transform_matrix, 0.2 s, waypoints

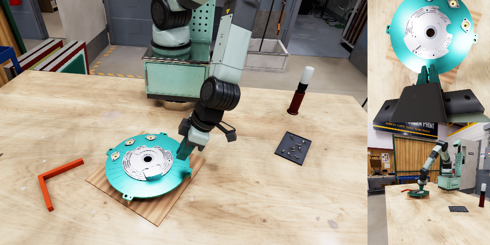R 440 66 102, 3 -38 -93, -99 -10 1, 8. Camera 916 107 600, -78 -6 -62, -11 99 3
matrix: 0.099 -0.995 0.032 0.440 -0.921 -0.104 -0.375 0.066 0.376 0.008 -0.926 0.102; gripper: 0.008

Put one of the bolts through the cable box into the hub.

matrix: 0.132 -0.990 0.042 0.464 -0.915 -0.138 -0.379 0.025 0.381 0.011 -0.924 0.108; gripper: 0.000
